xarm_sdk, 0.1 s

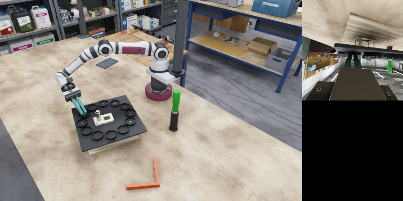R 492 -34 104, 5 91 -41, -100 6 2, 6. Camera 798 796 810, -54 -58 -61, -74 67 1
arm.set_servo_cartesian([492.0, -34.3, 103.5, 177.1, 65.6, -96.2])
arm.set_gripper_position(65)

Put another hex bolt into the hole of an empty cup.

arm.set_servo_cartesian([492.6, -34.9, 102.5, 172.6, 66.5, -100.3])
arm.set_gripper_position(35)
